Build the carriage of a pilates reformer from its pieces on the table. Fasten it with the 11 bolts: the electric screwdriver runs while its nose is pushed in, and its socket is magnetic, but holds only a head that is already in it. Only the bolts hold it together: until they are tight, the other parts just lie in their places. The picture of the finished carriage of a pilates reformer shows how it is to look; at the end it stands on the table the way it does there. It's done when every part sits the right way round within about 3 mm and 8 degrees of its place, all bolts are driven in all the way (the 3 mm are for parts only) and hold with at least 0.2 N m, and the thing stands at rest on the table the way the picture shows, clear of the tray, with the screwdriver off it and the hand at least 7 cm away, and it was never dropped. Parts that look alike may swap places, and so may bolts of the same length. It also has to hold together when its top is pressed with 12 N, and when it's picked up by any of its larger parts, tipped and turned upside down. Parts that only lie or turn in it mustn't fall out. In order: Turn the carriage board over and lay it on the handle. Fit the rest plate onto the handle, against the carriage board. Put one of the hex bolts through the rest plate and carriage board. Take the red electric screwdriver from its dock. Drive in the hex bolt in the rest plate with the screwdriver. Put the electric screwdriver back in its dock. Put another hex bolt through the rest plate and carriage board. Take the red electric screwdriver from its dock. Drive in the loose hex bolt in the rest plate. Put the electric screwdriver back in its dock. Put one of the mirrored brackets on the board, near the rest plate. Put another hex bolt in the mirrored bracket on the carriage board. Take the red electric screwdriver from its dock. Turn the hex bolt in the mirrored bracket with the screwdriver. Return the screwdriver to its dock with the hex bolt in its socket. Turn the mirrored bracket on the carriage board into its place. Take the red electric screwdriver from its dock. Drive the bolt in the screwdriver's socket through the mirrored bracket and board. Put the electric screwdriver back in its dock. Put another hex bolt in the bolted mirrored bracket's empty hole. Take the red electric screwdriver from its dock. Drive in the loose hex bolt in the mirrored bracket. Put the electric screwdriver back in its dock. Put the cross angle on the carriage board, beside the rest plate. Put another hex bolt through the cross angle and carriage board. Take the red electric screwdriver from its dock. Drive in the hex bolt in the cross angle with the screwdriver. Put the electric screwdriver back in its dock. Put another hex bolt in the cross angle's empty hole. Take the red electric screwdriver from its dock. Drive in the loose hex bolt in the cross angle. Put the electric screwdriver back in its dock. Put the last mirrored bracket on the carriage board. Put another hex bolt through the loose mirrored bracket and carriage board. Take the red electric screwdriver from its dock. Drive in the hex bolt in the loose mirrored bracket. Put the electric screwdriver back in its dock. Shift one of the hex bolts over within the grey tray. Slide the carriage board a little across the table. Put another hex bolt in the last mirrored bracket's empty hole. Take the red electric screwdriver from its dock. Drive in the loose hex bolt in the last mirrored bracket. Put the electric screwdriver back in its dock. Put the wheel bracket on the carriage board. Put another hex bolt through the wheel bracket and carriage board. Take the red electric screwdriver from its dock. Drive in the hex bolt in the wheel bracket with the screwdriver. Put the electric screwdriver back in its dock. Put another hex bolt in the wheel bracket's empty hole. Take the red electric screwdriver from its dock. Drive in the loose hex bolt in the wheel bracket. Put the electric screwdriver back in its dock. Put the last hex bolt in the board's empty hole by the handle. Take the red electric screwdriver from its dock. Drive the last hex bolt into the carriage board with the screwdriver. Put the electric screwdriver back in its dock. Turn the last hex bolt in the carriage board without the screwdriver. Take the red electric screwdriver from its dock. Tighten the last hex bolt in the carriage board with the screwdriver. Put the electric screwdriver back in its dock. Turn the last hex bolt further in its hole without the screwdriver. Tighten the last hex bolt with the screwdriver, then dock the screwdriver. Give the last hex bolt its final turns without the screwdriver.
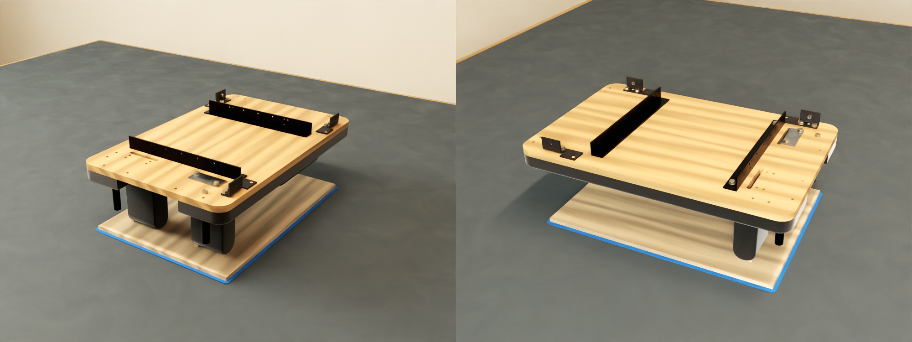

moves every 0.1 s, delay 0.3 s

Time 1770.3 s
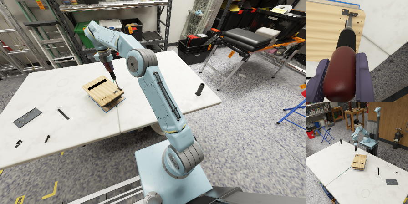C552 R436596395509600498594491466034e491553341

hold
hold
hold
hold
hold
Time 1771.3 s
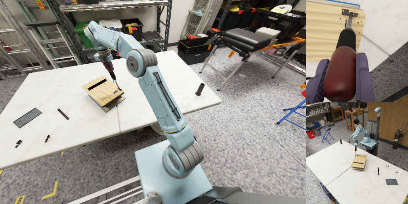C552 R436596395509600499594491466034e491553341

hold
hold
hold
hold
hold
hold
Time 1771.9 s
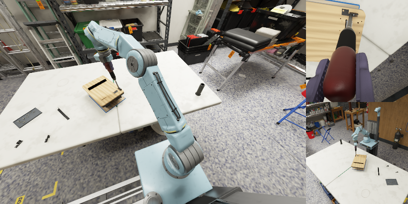C552 R436596395509600499594491466034e491553341

hold
hold
hold
hold
hold
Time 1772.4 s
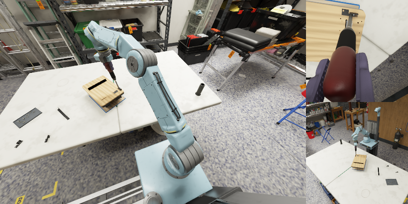C552 R436596395509600499594491466034e491553341

hold
hold
hold
hold
hold
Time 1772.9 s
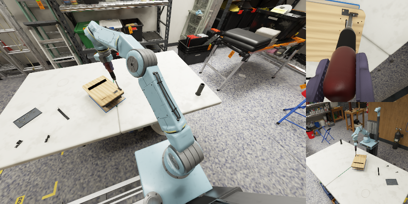C552 R436596395509600499594491466034e491553341

hold
hold
hold
hold
hold
